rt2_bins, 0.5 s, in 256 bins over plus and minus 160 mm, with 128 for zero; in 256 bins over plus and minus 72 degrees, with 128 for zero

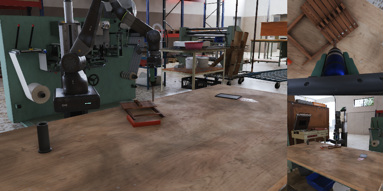R 309 408 176, 0 0 -100, -81 59 0, 36. Base. Camera 1676 -72 420, -93 29 -23, 30 95 -1

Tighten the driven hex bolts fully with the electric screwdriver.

0 125 127 111 128 128 128 194 128 128 128
